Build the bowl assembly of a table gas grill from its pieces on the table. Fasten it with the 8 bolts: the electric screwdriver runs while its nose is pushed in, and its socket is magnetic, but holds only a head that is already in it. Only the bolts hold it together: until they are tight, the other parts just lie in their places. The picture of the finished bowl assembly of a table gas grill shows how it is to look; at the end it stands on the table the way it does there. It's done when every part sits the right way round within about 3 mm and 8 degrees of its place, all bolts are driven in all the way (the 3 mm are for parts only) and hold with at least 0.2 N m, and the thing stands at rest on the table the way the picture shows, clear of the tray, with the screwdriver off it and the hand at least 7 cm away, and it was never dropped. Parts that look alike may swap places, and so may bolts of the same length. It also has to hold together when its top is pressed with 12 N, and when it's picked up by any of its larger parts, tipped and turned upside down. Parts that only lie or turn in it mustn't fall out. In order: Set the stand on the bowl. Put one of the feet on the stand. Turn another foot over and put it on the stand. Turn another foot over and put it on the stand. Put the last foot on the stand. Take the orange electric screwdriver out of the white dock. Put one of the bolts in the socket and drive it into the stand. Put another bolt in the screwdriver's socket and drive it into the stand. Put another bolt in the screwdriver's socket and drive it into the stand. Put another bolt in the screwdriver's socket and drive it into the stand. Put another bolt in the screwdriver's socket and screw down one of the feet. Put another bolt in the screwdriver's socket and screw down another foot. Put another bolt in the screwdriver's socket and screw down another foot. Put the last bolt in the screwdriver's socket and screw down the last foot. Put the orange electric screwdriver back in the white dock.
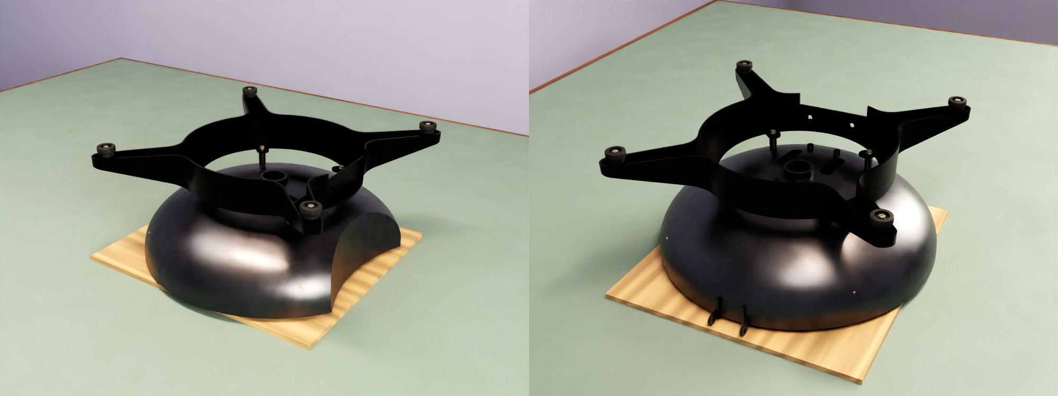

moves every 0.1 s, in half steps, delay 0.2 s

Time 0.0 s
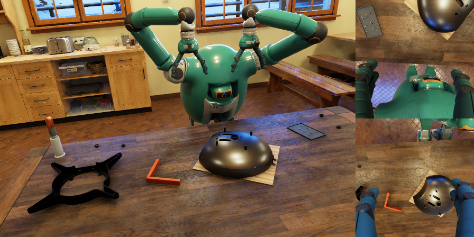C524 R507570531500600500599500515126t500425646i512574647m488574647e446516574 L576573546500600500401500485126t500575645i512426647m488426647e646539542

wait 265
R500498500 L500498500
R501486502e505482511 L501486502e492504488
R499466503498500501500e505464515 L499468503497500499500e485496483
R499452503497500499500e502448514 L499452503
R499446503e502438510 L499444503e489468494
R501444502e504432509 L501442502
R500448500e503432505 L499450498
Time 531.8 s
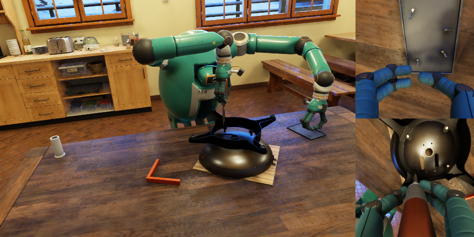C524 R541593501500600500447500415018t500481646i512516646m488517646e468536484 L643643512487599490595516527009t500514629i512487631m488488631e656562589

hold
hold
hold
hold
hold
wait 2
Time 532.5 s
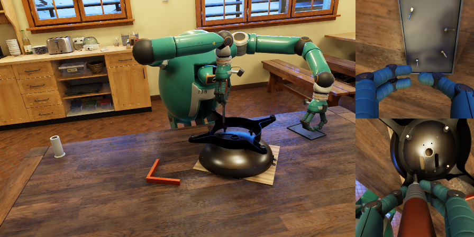C524 R541593501500600500447500415018t500481646i512516646m488517646e468536484 L643643512487599490595515527009t500514629i512487631m488488631e656562589

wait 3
R502500499
R504504498
R506506499
R506506499
R504506498
R500506500
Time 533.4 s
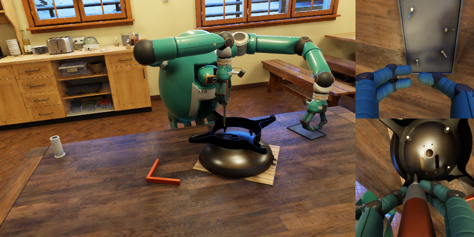C524 R542594501500600500447500415018t500481646i512516646m488517646e468537484 L643643512487599490595515527009t500514629i512487631m488488631e656562589

R500506500
R500504500
R500504500
R500504500
R501504502
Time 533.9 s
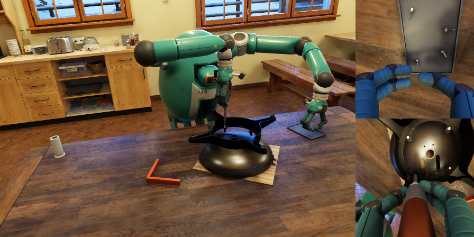C524 R542596501500600500447500415018t500481646i512516646m488517646e469538484 L643643512487599490595515527009t500514629i512487631m488488631e656562589

R499504503
R498504501
R500504500
hold
R500502500
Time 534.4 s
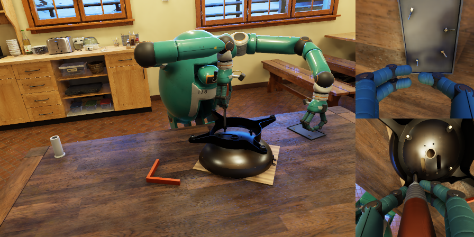C524 R542597501500600500447500415018t500481646i512516646m488517646e469539483 L643643512487599490595515527009t500514629i512487631m488488631e656562589

R500504500
R500504500
R500498500
hold
hold
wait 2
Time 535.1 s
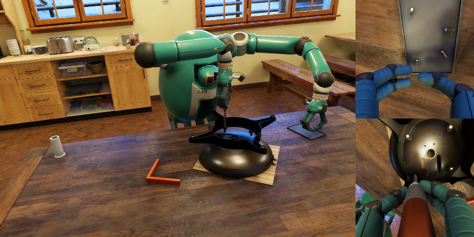C524 R542598501500600500447500415018t500481646i512516646m488517646e469539483 L643643512487599490595515527009t500514629i512487631m488488631e656562589

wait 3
R500500500
R499502498
hold
R502502499
R503502501
hold
R502502504
R500502504
R497502503
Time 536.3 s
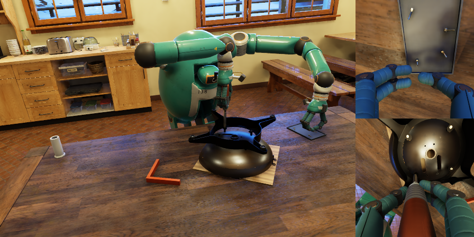C524 R542598501500600500447500415018t500481646i512516646m488517646e469539483 L643643512487599490595515527009t500514629i512487631m488488631e656562589

hold
R497502499
hold
R499502498
hold
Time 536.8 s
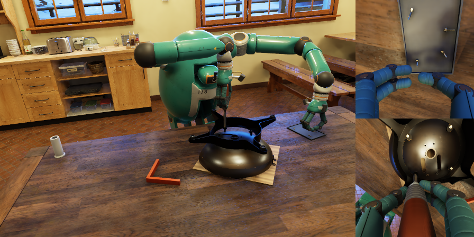C524 R542598501501600499447500415018t500481646i512516646m488517646e469539483 L643643512487599490595515527009t500514629i512487631m488488631e656562589

hold
R500502500
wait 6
R502502499
R502504499
R500508500
R500510500
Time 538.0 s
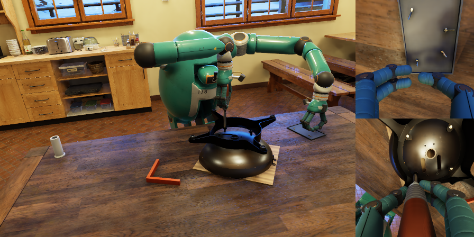C524 R542598501500600500447500415018t500481646i512516646m488517646e469539483 L643643512487599490595515527009t500514629i512487631m488488631e656562589

R500510500
hold
R500508500
hold
R500506500
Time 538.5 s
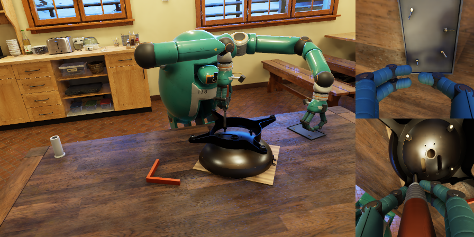C524 R542599501500600500447500415018t500481646i512516646m488517646e469540483 L643643512487599490595515527009t500514629i512487631m488488631e656562589

R500502500
R500496500
R500496500
hold
hold
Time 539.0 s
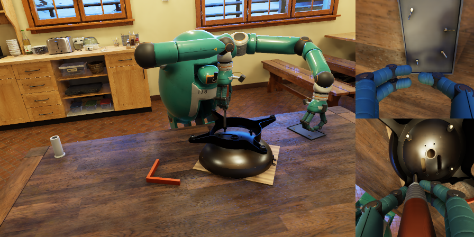C524 R542598501500600500447500415018t500481646i512516646m488517646e469539483 L643643512487599490595515527009t500514629i512487631m488488631e656562589

hold
hold
hold
R500504500
R500506500
hold
R500506500
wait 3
R500508500
hold
R500508500
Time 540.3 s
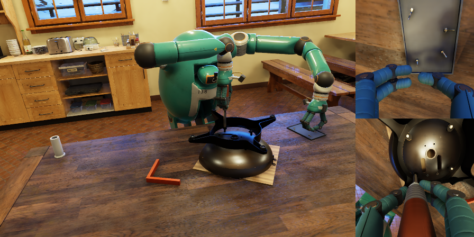C524 R542598501500600500447500415018t500481646i512516646m488517646e469540483 L643643512487599490595515527009t500514629i512487631m488488631e656562589

R500510500
hold
L500502500
L500506500
R500508500 L500510500500498500500
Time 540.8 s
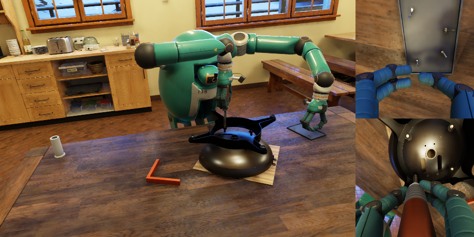C524 R542599501500600500447500415018t500481646i512516646m488517646e469540483 L643643512487599490595515527009t500514629i512487631m488488631e656562589

R500510500 L500510500
L498510501500498500500
L498512501500496500500
L500512500
R500510500 L500510500
